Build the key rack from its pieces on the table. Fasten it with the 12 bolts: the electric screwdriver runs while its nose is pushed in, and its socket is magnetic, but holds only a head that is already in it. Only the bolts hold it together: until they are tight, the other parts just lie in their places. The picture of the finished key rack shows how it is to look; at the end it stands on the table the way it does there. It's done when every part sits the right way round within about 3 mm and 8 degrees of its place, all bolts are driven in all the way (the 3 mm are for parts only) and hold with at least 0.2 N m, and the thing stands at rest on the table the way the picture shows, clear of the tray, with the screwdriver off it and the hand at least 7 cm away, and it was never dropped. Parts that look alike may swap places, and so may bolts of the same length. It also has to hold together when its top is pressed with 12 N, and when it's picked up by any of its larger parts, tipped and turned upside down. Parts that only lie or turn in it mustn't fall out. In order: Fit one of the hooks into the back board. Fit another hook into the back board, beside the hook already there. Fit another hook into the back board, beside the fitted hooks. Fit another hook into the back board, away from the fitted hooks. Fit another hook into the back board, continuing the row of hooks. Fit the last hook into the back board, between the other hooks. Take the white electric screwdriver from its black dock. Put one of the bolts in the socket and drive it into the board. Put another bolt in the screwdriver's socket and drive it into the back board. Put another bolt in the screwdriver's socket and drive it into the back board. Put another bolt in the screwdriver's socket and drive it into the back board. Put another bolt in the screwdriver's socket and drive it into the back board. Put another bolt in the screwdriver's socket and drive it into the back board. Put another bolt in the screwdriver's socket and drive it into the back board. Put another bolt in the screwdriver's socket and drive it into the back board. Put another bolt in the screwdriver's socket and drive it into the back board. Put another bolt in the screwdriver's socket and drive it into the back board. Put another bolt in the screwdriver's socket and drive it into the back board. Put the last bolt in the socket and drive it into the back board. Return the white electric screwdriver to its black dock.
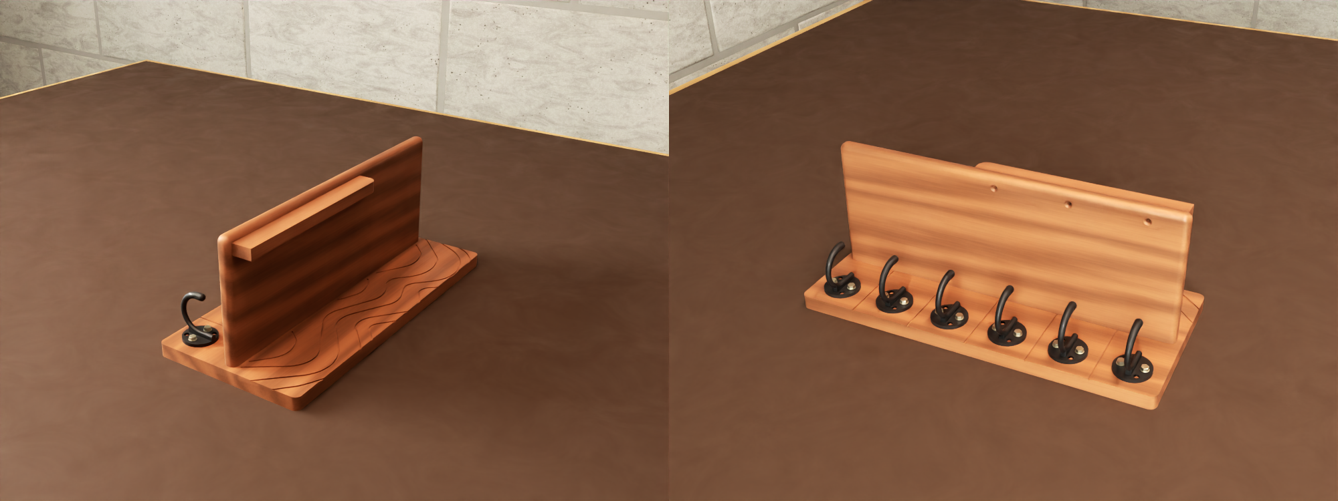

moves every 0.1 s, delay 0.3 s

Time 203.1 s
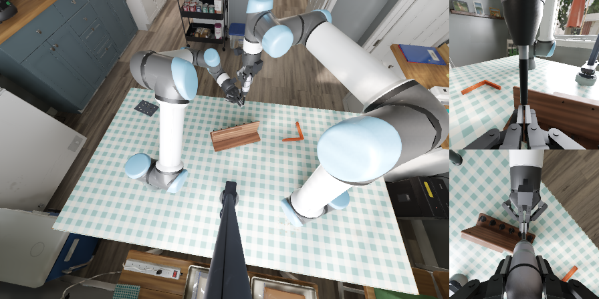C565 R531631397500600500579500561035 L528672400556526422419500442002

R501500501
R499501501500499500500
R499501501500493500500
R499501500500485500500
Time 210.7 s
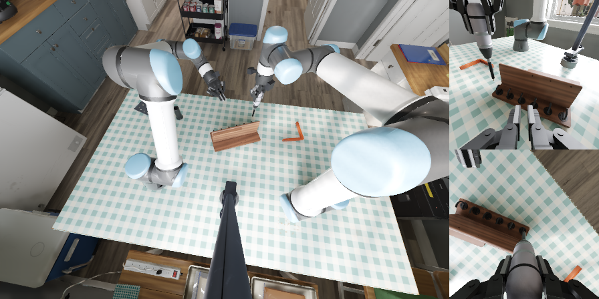C565 R548652390499600501579500561035 L499668409552548429421495439010

R499514498500500500500 L446507511510499512500
R498509499 L446507509510499512500
R499505500 L445507508511498511500
L445510508511498511500
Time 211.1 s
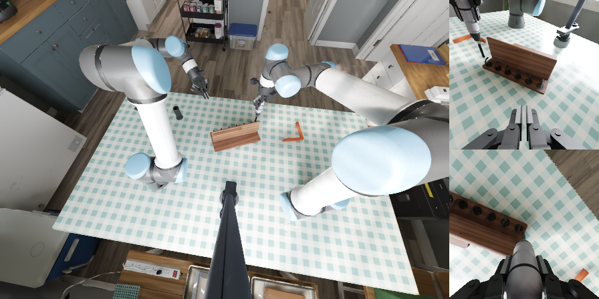C565 R552664388500600501579500561035 L474670414545565439424492436006

R500499500 L445512509511498511500
L445513509510498511500
L445514508510498511500
L446515508511498511500
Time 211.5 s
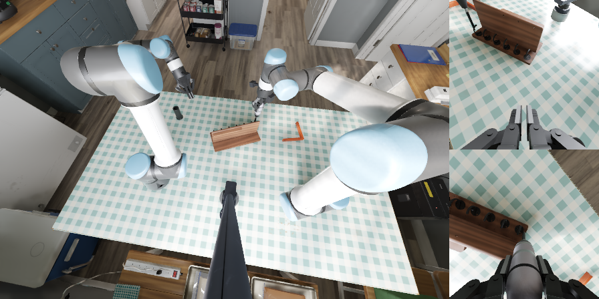C565 R552666388499600501579500561035 L451673418535580451427490432006

L447516509512498511500
L448516510511498511500
L448517510511497510500
L448518511512497510500
